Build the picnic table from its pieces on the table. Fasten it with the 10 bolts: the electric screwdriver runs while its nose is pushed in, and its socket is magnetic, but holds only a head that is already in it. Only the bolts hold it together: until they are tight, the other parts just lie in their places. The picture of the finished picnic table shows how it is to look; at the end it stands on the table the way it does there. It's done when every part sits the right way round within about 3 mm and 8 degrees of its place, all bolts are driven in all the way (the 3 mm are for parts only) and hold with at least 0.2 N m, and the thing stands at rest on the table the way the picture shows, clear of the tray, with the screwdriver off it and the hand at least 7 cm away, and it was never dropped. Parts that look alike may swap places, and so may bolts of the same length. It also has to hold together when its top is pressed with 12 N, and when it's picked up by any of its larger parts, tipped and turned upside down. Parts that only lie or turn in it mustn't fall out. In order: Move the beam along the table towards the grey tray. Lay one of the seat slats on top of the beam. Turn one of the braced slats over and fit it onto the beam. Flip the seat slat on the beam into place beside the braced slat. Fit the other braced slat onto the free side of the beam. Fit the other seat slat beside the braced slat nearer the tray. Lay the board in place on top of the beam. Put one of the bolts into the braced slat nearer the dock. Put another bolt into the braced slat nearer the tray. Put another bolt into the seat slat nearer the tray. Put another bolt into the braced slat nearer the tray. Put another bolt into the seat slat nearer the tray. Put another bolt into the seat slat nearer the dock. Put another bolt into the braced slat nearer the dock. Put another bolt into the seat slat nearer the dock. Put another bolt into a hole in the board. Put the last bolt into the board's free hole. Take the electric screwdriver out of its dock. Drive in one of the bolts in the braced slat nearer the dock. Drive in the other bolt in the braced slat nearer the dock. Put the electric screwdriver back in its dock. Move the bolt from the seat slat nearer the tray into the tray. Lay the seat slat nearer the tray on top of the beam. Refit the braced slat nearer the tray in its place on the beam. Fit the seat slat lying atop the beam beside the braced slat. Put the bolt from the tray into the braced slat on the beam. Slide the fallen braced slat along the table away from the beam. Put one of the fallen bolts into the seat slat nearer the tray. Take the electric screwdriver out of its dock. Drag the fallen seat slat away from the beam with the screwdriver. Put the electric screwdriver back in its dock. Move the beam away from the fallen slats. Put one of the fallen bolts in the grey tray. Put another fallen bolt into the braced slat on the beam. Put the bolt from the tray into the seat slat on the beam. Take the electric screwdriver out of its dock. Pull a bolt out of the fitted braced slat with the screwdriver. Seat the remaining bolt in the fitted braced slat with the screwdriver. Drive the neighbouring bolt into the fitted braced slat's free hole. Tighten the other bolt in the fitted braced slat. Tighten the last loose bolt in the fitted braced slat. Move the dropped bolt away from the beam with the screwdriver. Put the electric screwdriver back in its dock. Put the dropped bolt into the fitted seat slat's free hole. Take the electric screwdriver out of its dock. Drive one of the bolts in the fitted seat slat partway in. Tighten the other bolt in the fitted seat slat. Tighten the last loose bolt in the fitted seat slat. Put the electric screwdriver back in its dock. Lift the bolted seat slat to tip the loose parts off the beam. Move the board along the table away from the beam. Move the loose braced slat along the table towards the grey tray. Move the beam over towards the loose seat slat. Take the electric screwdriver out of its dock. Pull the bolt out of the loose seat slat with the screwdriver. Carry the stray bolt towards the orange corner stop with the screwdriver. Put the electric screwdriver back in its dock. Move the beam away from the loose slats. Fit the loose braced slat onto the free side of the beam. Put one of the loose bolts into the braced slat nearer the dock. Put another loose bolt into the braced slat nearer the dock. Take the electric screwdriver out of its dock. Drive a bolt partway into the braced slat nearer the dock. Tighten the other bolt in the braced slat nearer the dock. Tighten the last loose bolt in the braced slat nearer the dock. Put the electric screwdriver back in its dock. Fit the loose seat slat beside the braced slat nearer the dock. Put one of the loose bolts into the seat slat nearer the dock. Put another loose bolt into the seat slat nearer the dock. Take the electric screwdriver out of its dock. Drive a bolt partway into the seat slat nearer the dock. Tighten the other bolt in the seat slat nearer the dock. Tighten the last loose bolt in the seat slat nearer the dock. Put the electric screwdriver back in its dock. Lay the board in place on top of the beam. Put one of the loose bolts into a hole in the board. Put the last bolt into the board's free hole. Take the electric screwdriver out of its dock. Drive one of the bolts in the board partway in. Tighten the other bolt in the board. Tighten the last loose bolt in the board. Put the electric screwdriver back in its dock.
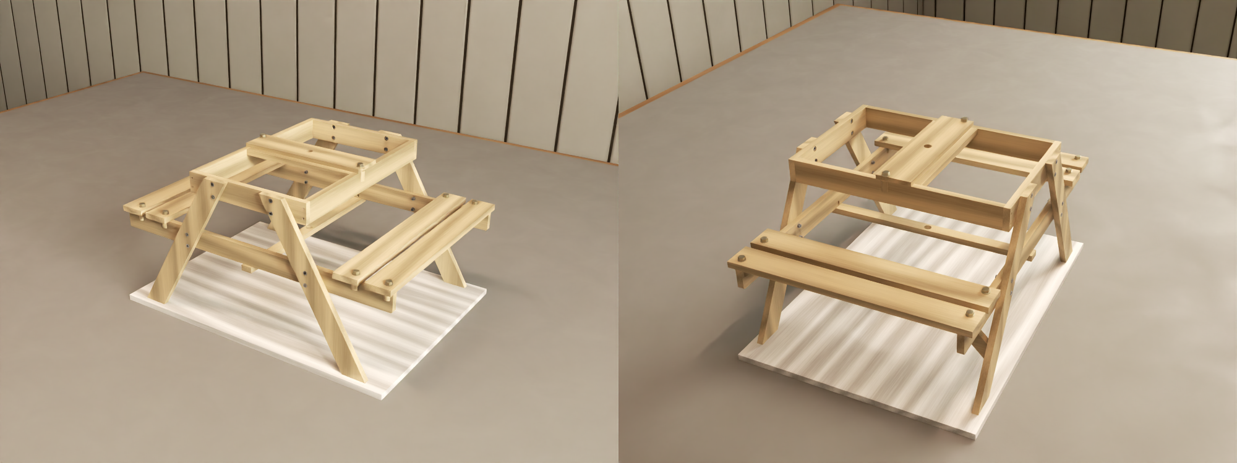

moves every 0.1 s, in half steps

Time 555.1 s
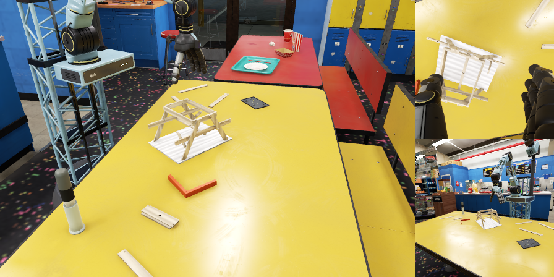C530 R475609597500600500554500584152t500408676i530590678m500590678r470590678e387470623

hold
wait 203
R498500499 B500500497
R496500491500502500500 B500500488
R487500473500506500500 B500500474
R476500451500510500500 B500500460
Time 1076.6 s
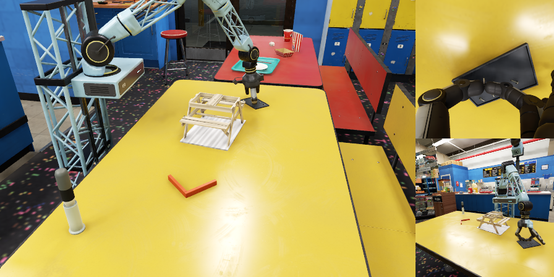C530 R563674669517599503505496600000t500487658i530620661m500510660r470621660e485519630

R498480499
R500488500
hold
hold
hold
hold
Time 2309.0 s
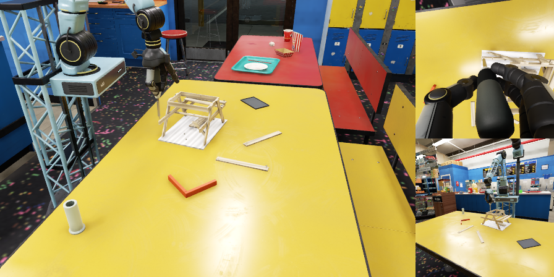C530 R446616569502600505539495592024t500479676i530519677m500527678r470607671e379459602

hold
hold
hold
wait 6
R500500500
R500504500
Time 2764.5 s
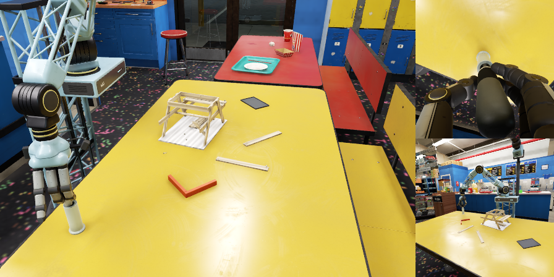C530 R392642434501600493522493403023t500480675i530519677m500526678r470608671e406500527

R500516500
R500498500500500500500
Rt500524489i500481493m500480493
hold
hold
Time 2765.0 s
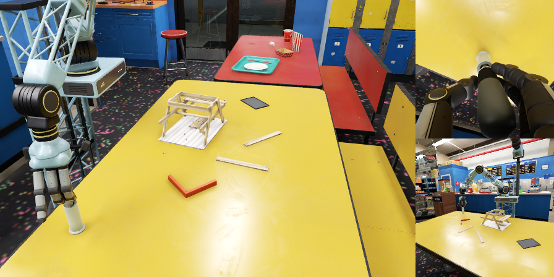C530 R392643434501600493522493403023t500480675i530520677m500526678r470608671e406500527

hold
hold
hold
R499500502t500515494i500488496m500488496
Rt500503499i500498499m500498499
R499498502502500501500t500499500i500501500m500501500
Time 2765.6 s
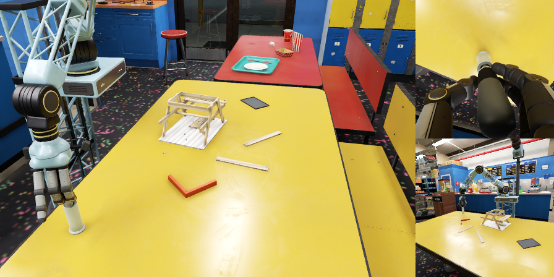C530 R392643434501600494522493403025t500479675i530521678m500527678r470608671e406500527

hold
Rt500500499
Rt500500499i500500499m500501500
R500498500t500497499i500503499m500504499
Rt500490500i500508500m500508500r500508494
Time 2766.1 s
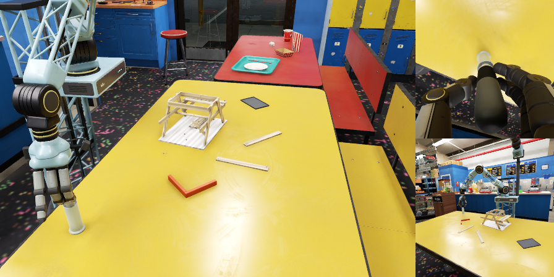C530 R392642434501600494522494403031t500475675i530524677m500530678r470608671e406500527

Rt500484500i500513500m500510500r500511492
Rt500485500i500513500m500511500r500509493
Rt500490500i500509500
Rm500503500r500506494
R500498500r500508493
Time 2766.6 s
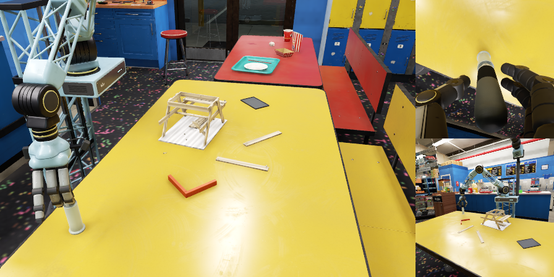C530 R392642434501600494522494403058t500460675i530538678m500542678r470618662e406500527

R500492500m500498500
R500482500m500497500
R500466500
R501448498r500501499
R500430500
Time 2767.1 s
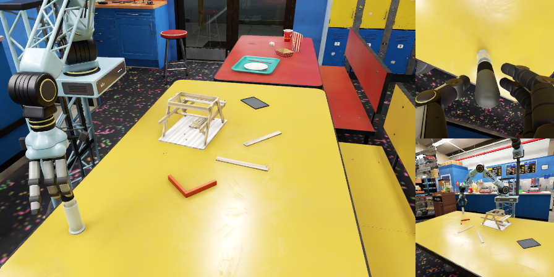C530 R392633434501600494522494403056t500460675i530538678m500539678r470624657e405497530

R500418500
R500410500
R500408500
R500416500
R502432501
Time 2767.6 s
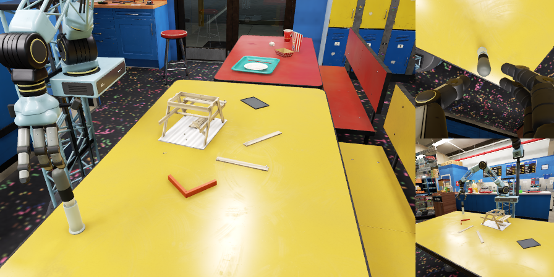C530 R392610434501600494522494403056t500460675i530538678m500539678r470624657e402487539

R500454500e500488516
R500472500
hold
hold
R500500500
hold
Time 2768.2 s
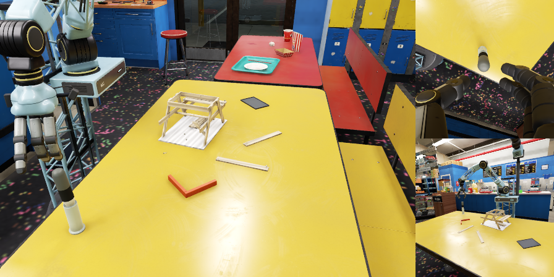C530 R392605434501600494522494403056t500460675i530538678m500539678r470624657e402485542

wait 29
Rt500499501i500502501m500501501
Rt500489504i500517503m500510503
Rt500471505i500536503m500528504
Rt500461503i500568488m500540501
Rt500459497i500566479m500539497
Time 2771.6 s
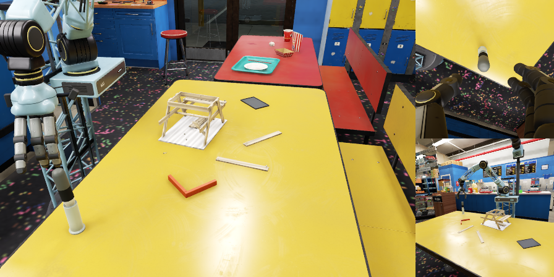C530 R392605434501600494522494403104t500437681i530576681m500564682r470624657e402486542

Rt500473496i500542482m500526496
Ri500523485m500513497
Rt500491497
Rt500495498
Rt500497499i500502498
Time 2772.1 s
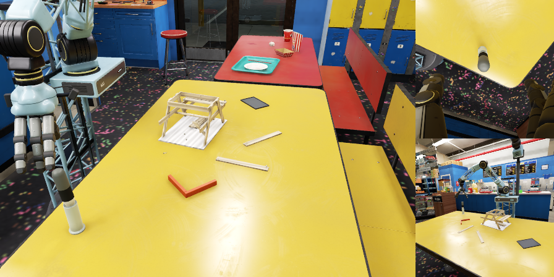C530 R392605434501600494522494403152t500408676i530624658m500590678r470624657e402485542

hold
hold
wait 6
Rt500502500m500499500
R504500509t500505500m500496500
R511502522500496500500t500508500m500492500
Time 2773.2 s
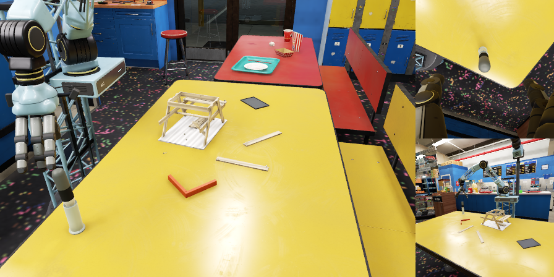C530 R393605435501600494523494403152t500411676i530624657m500587679r470624657e402485542

R520504543500492500500t500510499m500490499
R529506561500488500500t500510499m500490499
R536508576500486500500t500509499m500490499
R542508586500484500500t500508500m500490500
R547508591500484500500t500507500m500490500
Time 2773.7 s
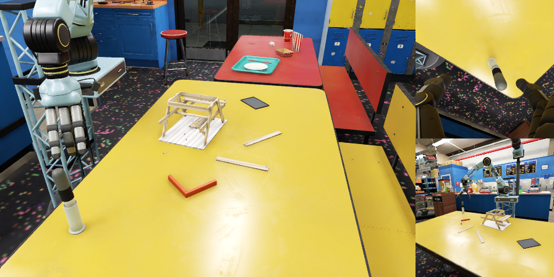C530 R402607454502600494535493406123t500425676i530624657m500570678r470624657e401477555

R546508593502484501500t500506500m500489500
R543510593502484501500t500507500m500489500
R541510592502482501500t500507500m500488500
R544510592503482499500t500508500m500488500
R545512590503484499500t500509500m500488500
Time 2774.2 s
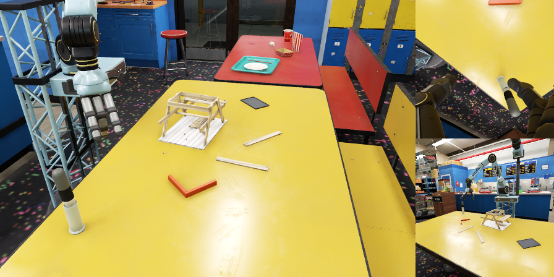C530 R414610479503600494549494413096t500434676i530624657m500553678r470624657e397469571

R545512590502484501500t500509500m500489496e491482550
R544512592502484501500t500509500m500489491
R546512593502484501500t500509500m500489486
R544512592501484498500t500509500m500490486
R544512592501482498500t500509499m500490491
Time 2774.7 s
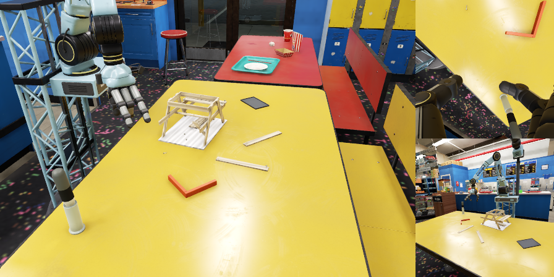C530 R426614504504600495562494422065t500446676i530624657m500535662r470624657e393464584

R542512591502482501500t500510494m500490496
R541510588502484501500t500511489m500490499
R543510589503484499500t500511485m500490499
R540508590503484499500t500510487m500489500
R541508588500484500500t500510491m500489500
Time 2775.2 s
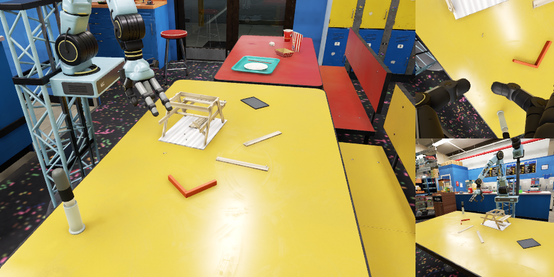C530 R437616529504600496573495432033t500464660i530624657m500520660r470624657e389462593

R543510589500482500500t500508496m500495500
R544512592503482499500t500507499m500495500
R544512592503484499500t500505501
R541510592502484501500t500506501
R542510591501484498500t500508500
